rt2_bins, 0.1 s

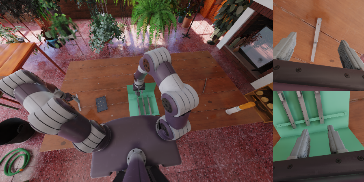R 397 -73 879, 0 -1 -100, 0 100 -1, 40. L 351 488 886, 0 0 -100, -36 93 1, 94. Base. Camera 8 -6 1590, 49 -6 -87, -12 -99 0

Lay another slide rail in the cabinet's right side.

0 128 128 128 128 128 128 145 129 129 127 128 128 139 110 128 128 128
